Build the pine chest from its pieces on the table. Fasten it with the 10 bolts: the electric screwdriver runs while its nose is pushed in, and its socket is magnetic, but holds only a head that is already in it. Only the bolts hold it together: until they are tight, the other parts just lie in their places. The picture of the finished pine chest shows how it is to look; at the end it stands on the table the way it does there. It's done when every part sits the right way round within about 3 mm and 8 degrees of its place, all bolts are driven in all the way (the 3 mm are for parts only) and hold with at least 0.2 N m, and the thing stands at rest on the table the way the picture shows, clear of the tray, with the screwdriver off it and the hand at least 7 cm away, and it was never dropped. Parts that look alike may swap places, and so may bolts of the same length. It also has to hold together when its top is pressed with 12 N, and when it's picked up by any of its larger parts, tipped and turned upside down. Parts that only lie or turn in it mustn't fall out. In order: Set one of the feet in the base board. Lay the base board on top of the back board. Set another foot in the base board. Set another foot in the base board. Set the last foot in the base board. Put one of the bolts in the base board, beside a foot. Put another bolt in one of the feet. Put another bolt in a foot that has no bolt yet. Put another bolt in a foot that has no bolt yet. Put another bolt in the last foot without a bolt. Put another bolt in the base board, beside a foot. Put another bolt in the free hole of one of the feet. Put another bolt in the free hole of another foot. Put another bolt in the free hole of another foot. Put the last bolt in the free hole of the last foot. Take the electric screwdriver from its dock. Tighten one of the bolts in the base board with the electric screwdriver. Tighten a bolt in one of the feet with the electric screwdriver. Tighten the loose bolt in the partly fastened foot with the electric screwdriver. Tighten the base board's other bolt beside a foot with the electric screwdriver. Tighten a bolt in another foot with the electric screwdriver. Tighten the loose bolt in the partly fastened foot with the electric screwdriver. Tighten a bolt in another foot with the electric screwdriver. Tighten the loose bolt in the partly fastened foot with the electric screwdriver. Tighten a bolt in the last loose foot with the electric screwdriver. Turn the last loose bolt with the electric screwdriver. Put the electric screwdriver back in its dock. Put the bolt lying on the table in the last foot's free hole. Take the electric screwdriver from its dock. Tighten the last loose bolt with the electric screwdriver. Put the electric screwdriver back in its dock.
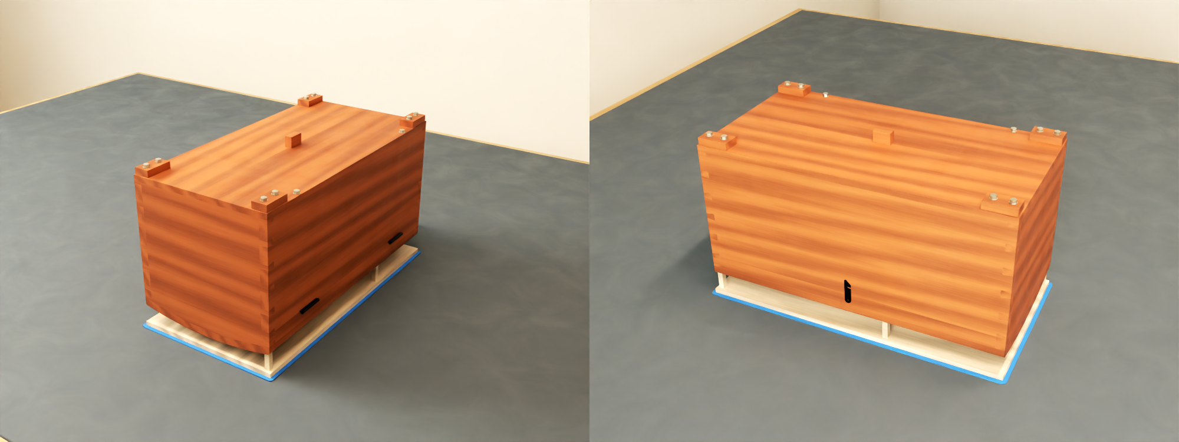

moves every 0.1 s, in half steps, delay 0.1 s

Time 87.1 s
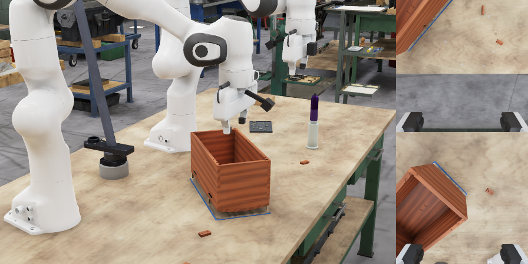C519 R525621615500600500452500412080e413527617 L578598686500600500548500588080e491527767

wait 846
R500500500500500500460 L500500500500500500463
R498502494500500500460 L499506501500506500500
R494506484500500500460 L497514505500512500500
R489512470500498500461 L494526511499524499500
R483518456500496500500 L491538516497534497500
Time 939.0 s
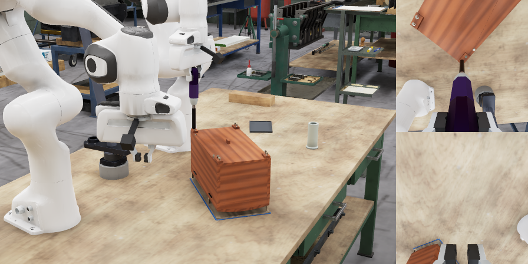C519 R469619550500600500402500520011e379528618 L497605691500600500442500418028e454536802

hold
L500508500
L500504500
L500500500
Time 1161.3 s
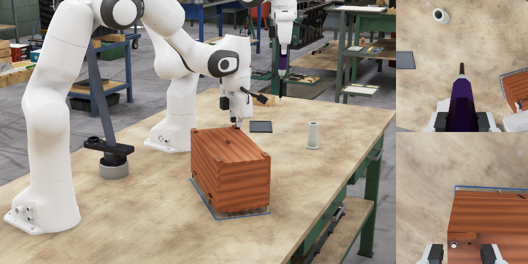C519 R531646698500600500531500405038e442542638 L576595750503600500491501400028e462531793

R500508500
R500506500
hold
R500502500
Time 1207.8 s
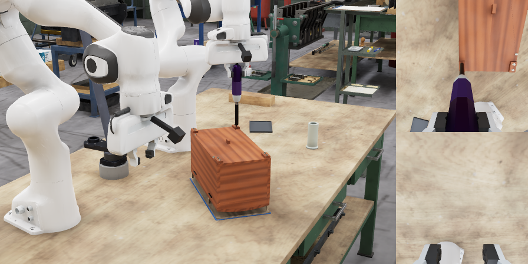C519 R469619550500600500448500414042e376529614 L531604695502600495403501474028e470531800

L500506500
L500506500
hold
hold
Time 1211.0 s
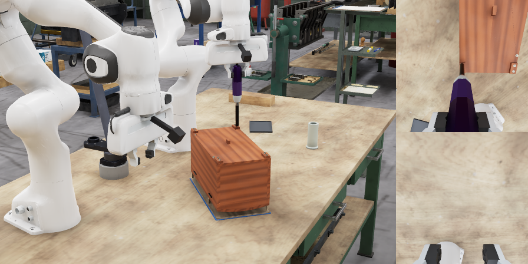C519 R469619550500600500448500414042e376529614 L532605695503600494403502474028e470531800

hold
L497506500
L497506500503500503500
hold
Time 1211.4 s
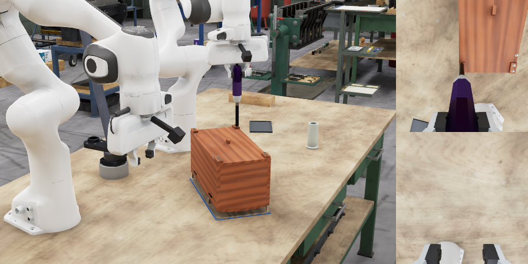C519 R469619550500600500448500414042e376529614 L532605695503600494403501474028e470531800

hold
L499504501
hold
hold
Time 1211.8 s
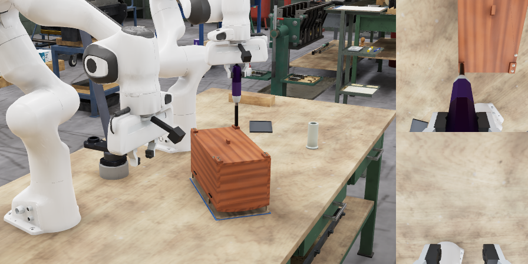C519 R469619550500600500448500414042e376529614 L531605695502600494403500474028e471531800

hold
hold
hold
hold
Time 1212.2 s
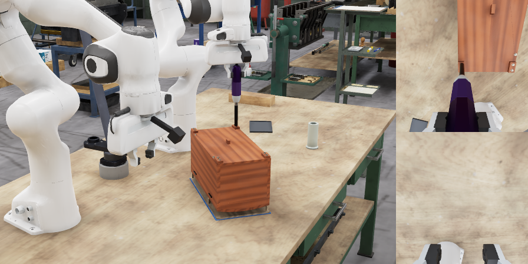C519 R469619550500600500448500414042e376529614 L531605695502600495403500474028e471531800

hold
hold
hold
hold
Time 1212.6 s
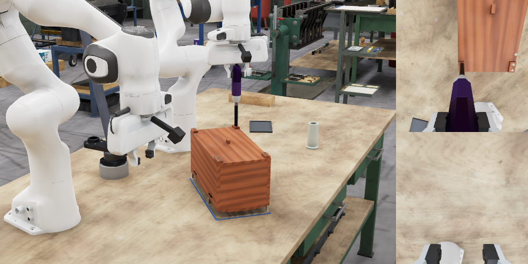C519 R469619550500600500448500414042e376529614 L531605695502600495403501474028e470531800

hold
hold
hold
hold
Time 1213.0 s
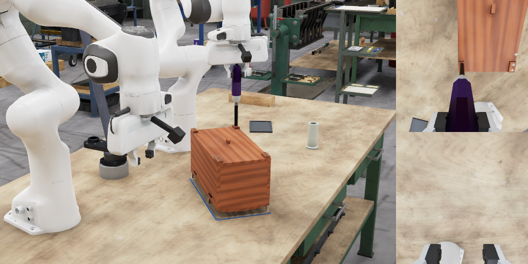C519 R469619550500600500448500414042e376529614 L531605695502600495403501474028e471531800

hold
hold
hold
hold
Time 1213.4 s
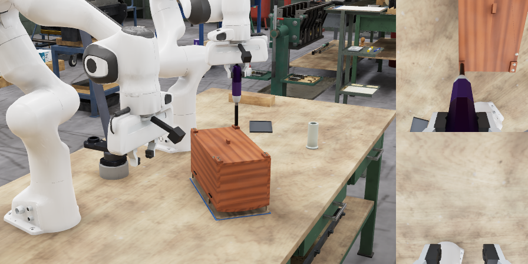C519 R469619550500600500448500414042e376529614 L531605695503600495403501474028e470531800

hold
hold
hold
hold
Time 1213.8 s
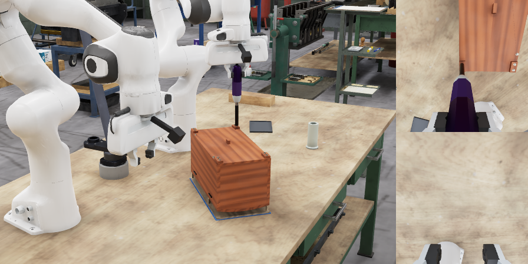C519 R469619550500600500448500414042e376529614 L532605695502600496403501474028e471531800

L497506500
hold
L499504501
hold
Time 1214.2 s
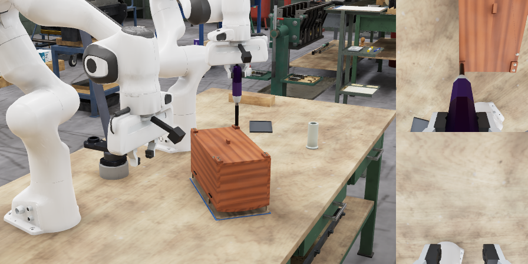C519 R469619550500600500448500414042e376529614 L531605695503600495403502474028e470531800

hold
hold
hold
hold
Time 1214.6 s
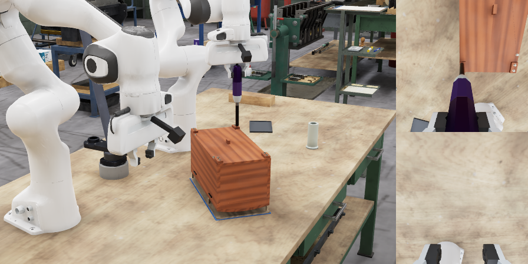C519 R469619550500600500448500414042e376529614 L532605695503600495403502474028e470531800

L497504500
hold
L497506500
hold
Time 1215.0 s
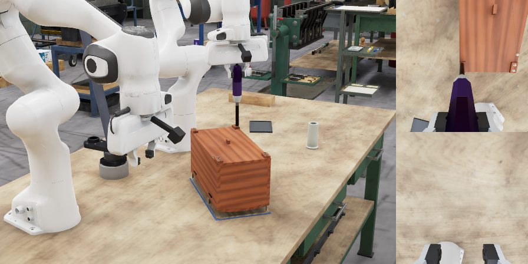C519 R469619550500600500448500414042e376529614 L531605695503600495403502474028e470531800

L497504500
hold
hold
hold
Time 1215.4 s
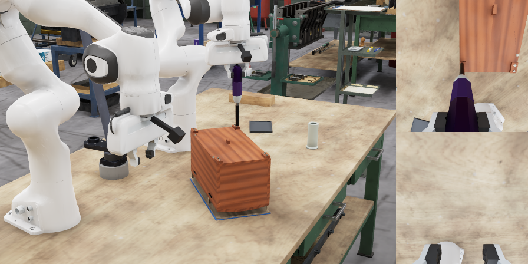C519 R469619550500600500448500414042e376529614 L531605695503600495403502474028e470531800

L499504501
hold
hold
hold
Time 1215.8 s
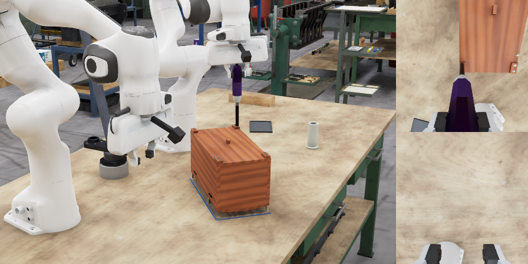C519 R469619550500600500448500414042e376529614 L531605695503600494403501474028e470531800

hold
hold
hold
hold
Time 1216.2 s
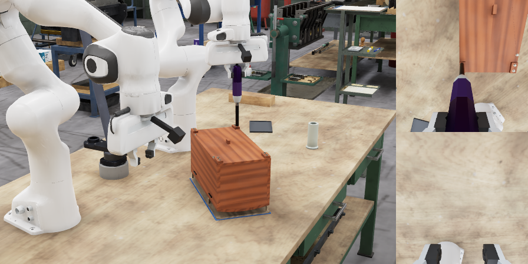C519 R469619550500600500448500414042e376529614 L532605695503600495403502474028e470531800

hold
hold
hold
hold
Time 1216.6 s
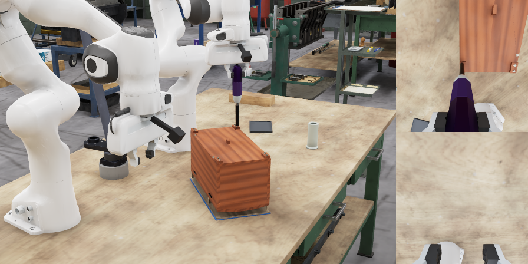C519 R469619550500600500448500414042e376529614 L531605695503600494403502474028e470531801

hold
hold
hold
hold
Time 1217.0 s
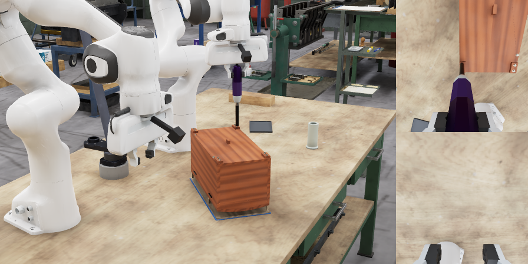C519 R469619550500600500448500414042e376529614 L532605695503600495403502474028e470531801

hold
hold
hold
hold
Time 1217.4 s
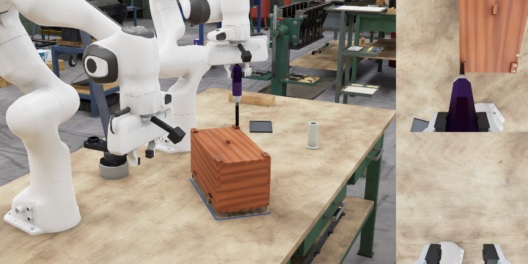C519 R469619550500600500448500414042e376529614 L531605695503600495403502474028e470531800

hold
hold
hold
hold
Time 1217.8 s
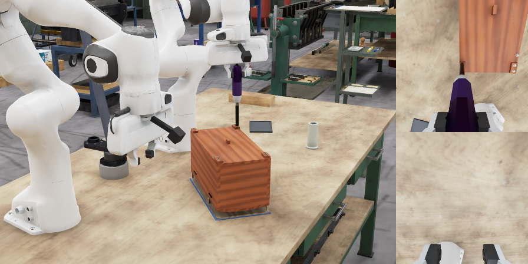C519 R469619550500600500448500414042e376529614 L531605695503600494403502474028e470531800

hold
hold
L497506500
L499504501
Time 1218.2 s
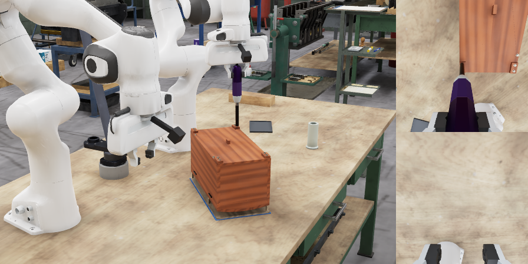C519 R469619550500600500448500414042e376529614 L531605695503600494403502474028e470531800

L499506501
L499504501
L497504500
hold
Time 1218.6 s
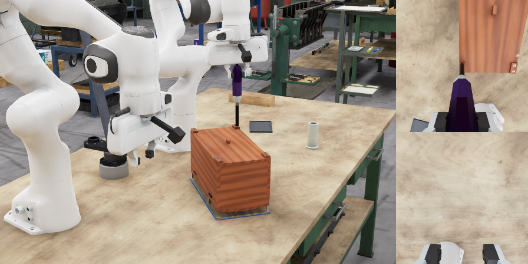C519 R469619550500600500448500414042e376529614 L531605695503600494403501474028e470531800

hold
hold
hold
hold
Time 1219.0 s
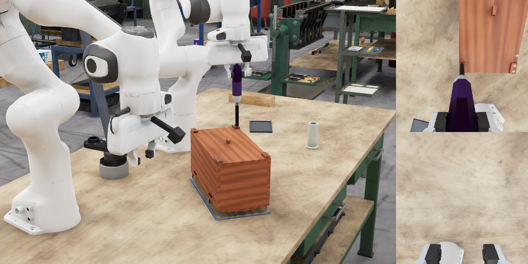C519 R469619550500600500448500414042e376529614 L532605695503600494403501474028e470531800

hold
L499506501
hold
hold
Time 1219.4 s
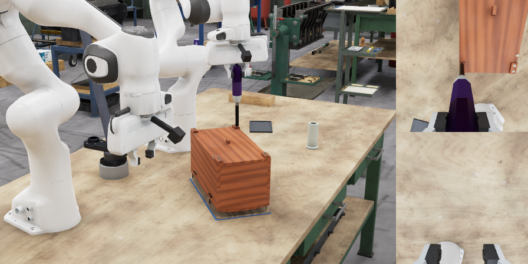C519 R469619550500600500448500414042e376529614 L532605695503600494403501474028e470531800

hold
L497504503
hold
L499504501
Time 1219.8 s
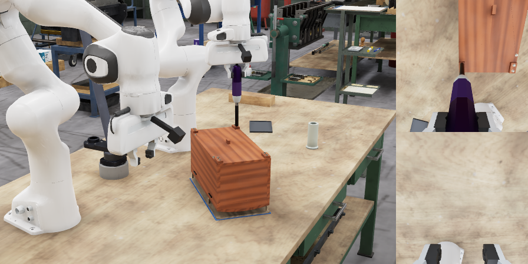C519 R469619550500600500448500414042e376529614 L531605695502600494403501474028e470531801

hold
hold
hold
hold
